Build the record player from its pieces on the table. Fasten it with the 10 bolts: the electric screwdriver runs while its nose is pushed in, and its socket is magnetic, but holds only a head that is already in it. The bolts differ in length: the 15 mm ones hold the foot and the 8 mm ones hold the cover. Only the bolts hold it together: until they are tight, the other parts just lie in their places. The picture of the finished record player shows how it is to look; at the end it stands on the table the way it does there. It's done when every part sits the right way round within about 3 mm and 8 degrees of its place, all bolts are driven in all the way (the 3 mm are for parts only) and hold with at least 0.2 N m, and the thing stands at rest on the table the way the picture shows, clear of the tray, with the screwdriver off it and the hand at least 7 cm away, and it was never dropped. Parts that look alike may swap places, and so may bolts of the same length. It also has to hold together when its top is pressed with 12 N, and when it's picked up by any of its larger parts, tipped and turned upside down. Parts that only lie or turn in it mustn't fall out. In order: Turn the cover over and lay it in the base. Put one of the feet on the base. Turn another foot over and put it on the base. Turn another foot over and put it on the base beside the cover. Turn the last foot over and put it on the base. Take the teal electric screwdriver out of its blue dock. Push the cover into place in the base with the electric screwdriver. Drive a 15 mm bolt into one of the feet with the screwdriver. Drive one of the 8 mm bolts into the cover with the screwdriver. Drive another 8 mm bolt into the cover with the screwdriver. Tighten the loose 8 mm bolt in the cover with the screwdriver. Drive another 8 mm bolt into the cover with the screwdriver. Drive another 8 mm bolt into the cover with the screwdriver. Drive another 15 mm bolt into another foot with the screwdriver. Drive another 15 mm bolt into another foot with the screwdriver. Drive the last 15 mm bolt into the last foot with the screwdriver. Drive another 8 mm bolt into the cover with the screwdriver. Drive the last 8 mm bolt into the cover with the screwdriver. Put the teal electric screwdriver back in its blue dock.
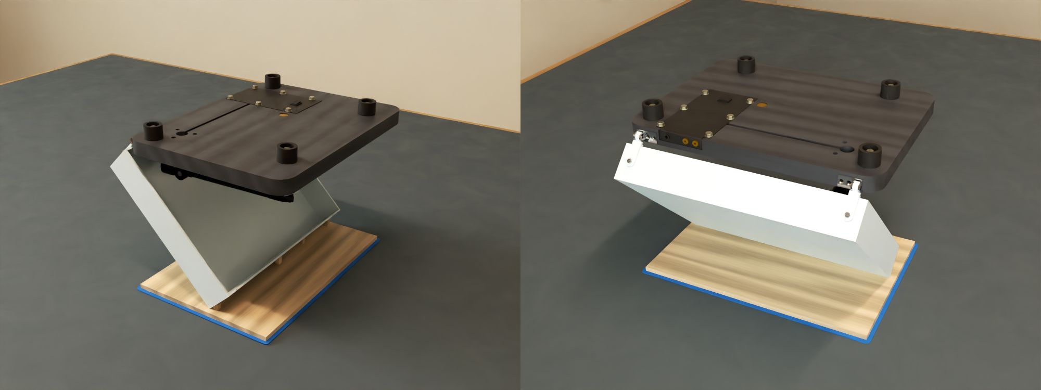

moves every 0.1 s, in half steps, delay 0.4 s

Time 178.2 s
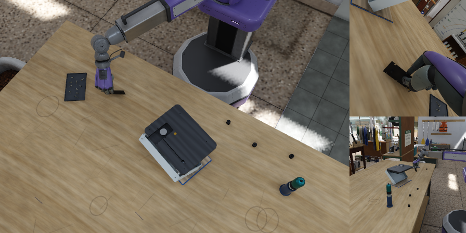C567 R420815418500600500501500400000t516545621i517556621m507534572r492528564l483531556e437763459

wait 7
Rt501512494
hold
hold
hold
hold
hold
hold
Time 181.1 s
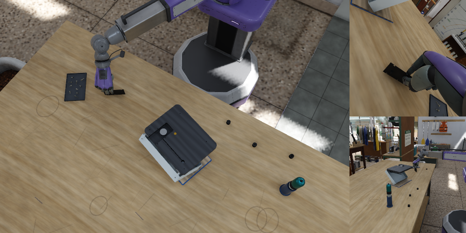C567 R420815418500600500501500400000t516546621i517556621m507534572r492528564l483531556e437763459

R533450460495492503500
R543444452495488503500
R552440443493486506500
R555440440493486506500
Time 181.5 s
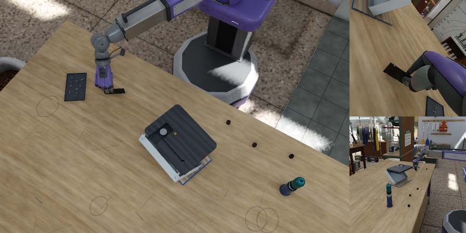C567 R421810417499600499502500400000t516546621i517556621m507534572r492528564l483531556e438759459

R558438438493484506500
R558440438495482503500
R558440436495482503500
R560442435494482501500
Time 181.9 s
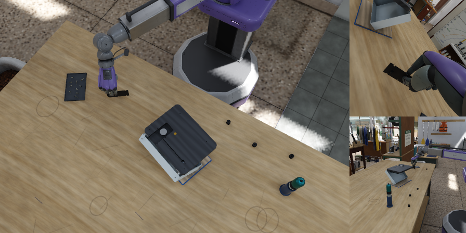C567 R428800407496600496510496401000t516546621i517556621m507534572r492528564l483531556e444751452

R563440432494480501500
R563442432494480500500
R565446430495480497500
R565450432497478495500
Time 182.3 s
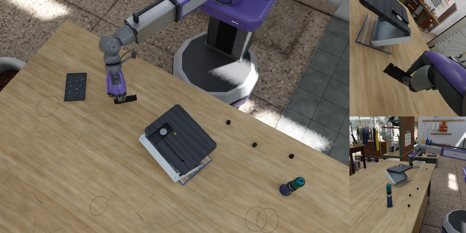C567 R440788394493599492521494403000t516546621i517556621m507534572r492528564l483531556e452742441

R567454431496476493500
R571460430496476491500
R571468430498476490500
R572474426498474490500
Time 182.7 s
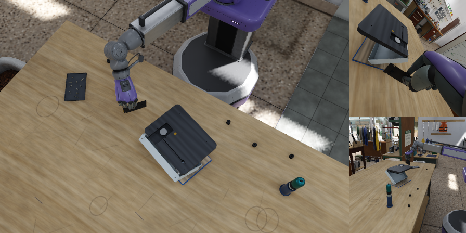C567 R453777379495599488534491407000t516546621i517556621m507534571r492528564l483531556e459733429

R568482427500472492500
R558494436500474494500
R548504446499478494500
R538510463499484496500
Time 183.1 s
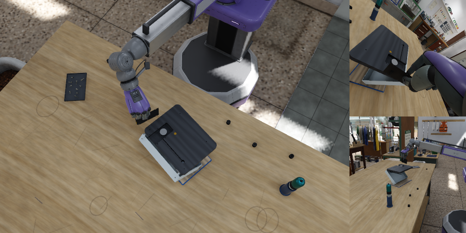C567 R467769365502599486549487414000t516546621i517556621m507534571r492528564l483531556e464727414

R527512477499490496500
R516512490500494498500
R505512497
R500508502i501491497
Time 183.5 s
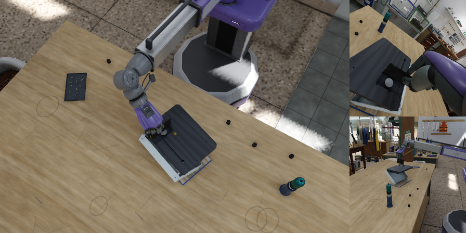C567 R479768351508599487563485424000t516546621i517556621m507534571r492528564l483531556e468726398

hold
R499498502t501512495
hold
Ri502490497
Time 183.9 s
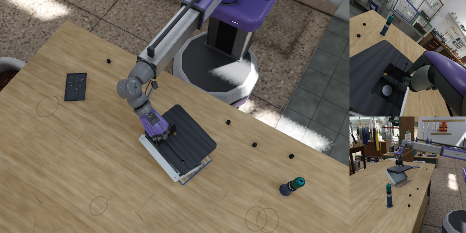C567 R483770347510599488567484427000t516546621i517556621m507534571r492528564l483531556e469729393

hold
hold
hold
hold
hold
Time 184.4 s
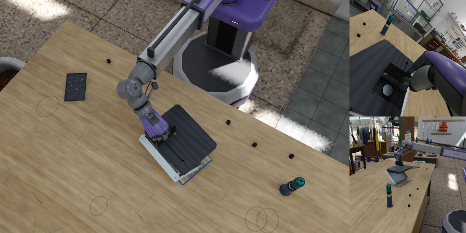C567 R483771347511599488566484427000t516546621i517557621m507534571r492528564l483531556e469730393

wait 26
Rt502512495
hold
hold
hold
hold
hold
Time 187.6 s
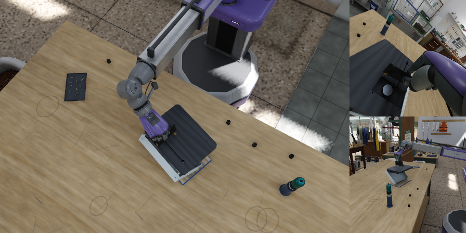C567 R483771347510599488566484427000t516546621i517557621m507534571r492528564l483531556e469730393

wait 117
Rt501512495
hold
hold
Rt501512494
hold
hold
hold
hold
hold
hold
hold
hold
hold
hold
hold
hold
hold
hold
hold
hold
hold
hold
hold
hold
hold
hold
hold
hold
hold
hold
hold
hold
hold
hold
hold
hold
hold
hold
hold
hold
hold
hold
hold
hold
hold
hold
hold
hold
hold
hold
hold
hold
hold
hold
hold
hold
hold
hold
hold
hold
hold
hold
hold
hold
hold
hold
hold
hold
hold
hold
hold
hold
hold
hold
hold
hold
hold
hold
hold
hold
hold
hold
hold
hold
hold
hold
hold
hold
hold
hold
hold
hold
hold
hold
hold
R499500504507508502500
R497502505514518507500
R497504503514518507500
R499504502
R497504505497502497500
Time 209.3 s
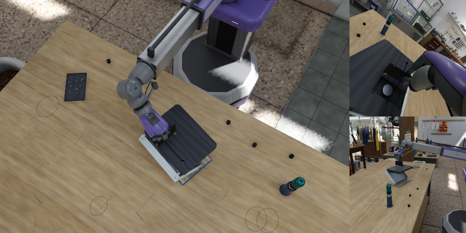C567 R483771347510599488566484427000t516546621i517557621m507534571r492528564l483531556e469729393

R496502507490500492500
R492500510484500487500
R492500510484500486500
R490500511482500486500
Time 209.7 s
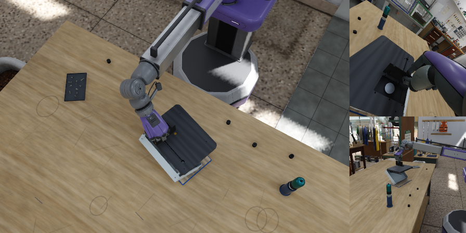C567 R482772348506600495559492420000t516547621i517557621m507534571r492528564l483531556e472728393

R494500510482500486500t501510495i501491497
R498500507487500489500t500505498i500496499m500500499r500500499
R500500500t501500500i500501500m500500501r500500501
R501500498505498503500t500499500m500500501r499500500
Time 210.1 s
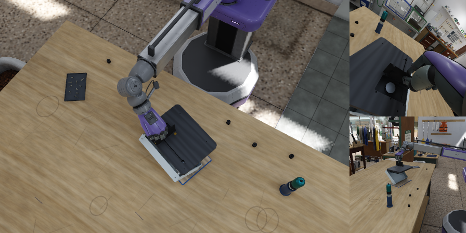C567 R481773349514598486558481421000t516547621i517557621m507534571r492528564l483531556e469732397

R502502500514496513500t500501500i500499500m500500499r500500499
R500502502520496520500t500501500i500499500m500500499r500500499
R500504502520494522500t500500499i500501500
R499508504522494523500t500496499i500504501
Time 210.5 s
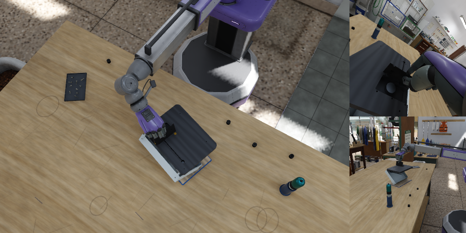C567 R481773349520595478557470423000t516546621i517558622m507534572r492528564l483531556e466736401

R500512506525492525500t500493500i500502501m500501503r500500503l500500502
R498512507520494520500i499503500m500500505
R499510504t500492501i499505501m500501507r500500503l500500502
R499508504t499490501i498509501m500501507r500500503l500500505
